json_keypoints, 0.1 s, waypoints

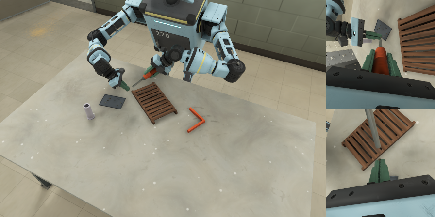R 505 -98 138, -24 51 -82, 91 42 -1, 2. L 453 27 258, 29 -64 -71, -29 64 -71, 29. Base. Camera 1301 524 1118, -58 -28 -76, -43 90 0
{"right": {"points": [534.0, -159.8, 236.7, 495.0, -102.7, 138.0, 514.9, -93.5, 137.9]}, "left": {"points": [418.1, 104.4, 342.7, 446.1, 43.0, 240.4, 460.5, 11.2, 275.4]}, "base": [0.0, 0.0, 0.000]}

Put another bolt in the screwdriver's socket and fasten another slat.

{"right": {"points": [533.8, -159.3, 236.7, 495.9, -102.5, 137.5, 513.9, -93.9, 137.5]}, "left": {"points": [418.3, 102.4, 343.0, 450.4, 32.6, 250.3, 456.4, 19.5, 264.4]}, "base": [-0.1, 0.5, 0.000]}
